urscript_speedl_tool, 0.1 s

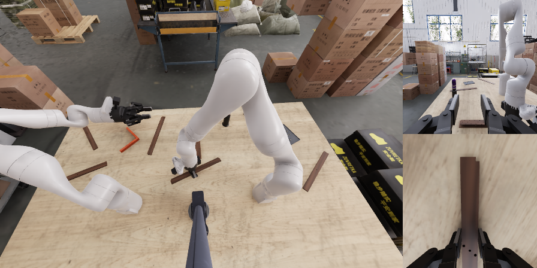R -56 789 287, 0 100 0, -44 0 90, 27. L -260 515 471, 100 0 8, 8 0 -100, 38. Camera 814, 0 83 56, 100 0 0

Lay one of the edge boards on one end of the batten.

speedl(in_tool([0.000, 0.000, -0.015, 0.00, 0.00, 0.00]), a=5) # right
rq_move(202) # right
speedl(in_tool([0.000, 0.000, 0.000, 0.00, 0.00, 0.00]), a=5) # left
rq_move(141) # left
